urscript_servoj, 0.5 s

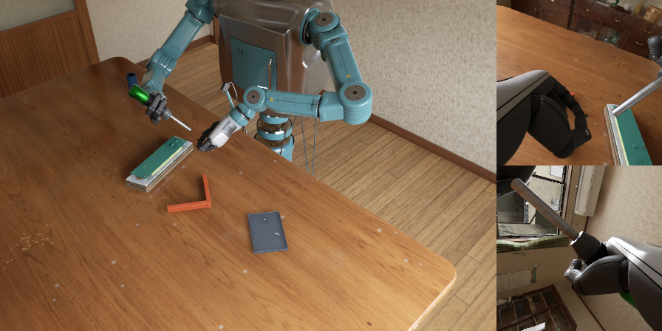R joints 47 22 -45 92 -15 7 17, 635 1 261, 89 43 -18, -15 64 75, 0, tips 35 64 103, 20 38 67, 5 37 67. L joints 77 51 -85 123 29 -52 134, 526 88 159, 18 -77 -61, -90 -39 22, 0, tips 17 -39 106, 19 -51 108, 7 -45 63. Torso joints 257. Base. Camera 1345 928 1044, -60 -48 -64, -62 79 -1
servoj([0.8283, 0.3813, -0.7845, 1.6024, -0.2678, 0.1194, 0.2940]) # right
rq_move(255) # right
set_thumb([0.035, 0.064, 0.103]) # right
set_index([0.020, 0.038, 0.067]) # right
set_middle([0.005, 0.037, 0.067]) # right
servoj([1.3495, 0.8972, -1.4919, 2.1413, 0.5105, -0.9062, 2.3400]) # left
rq_move(255) # left
set_thumb([0.017, -0.039, 0.106]) # left
set_index([0.019, -0.051, 0.108]) # left
set_middle([0.007, -0.045, 0.063]) # left
set_torso([0.257])
set_base([0.000, 0.000, 0.0000])

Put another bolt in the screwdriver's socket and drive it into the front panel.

servoj([0.7785, 0.3483, -0.7794, 1.6169, -0.2905, 0.1095, 0.2610]) # right
set_thumb([0.034, 0.065, 0.102]) # right
set_index([0.021, 0.047, 0.057]) # right
set_middle([0.006, 0.045, 0.058]) # right
servoj([1.4251, 0.9251, -1.5299, 2.0402, 0.8242, -0.7174, 2.1177]) # left
set_thumb([0.018, -0.043, 0.104]) # left
set_index([0.019, -0.048, 0.106]) # left
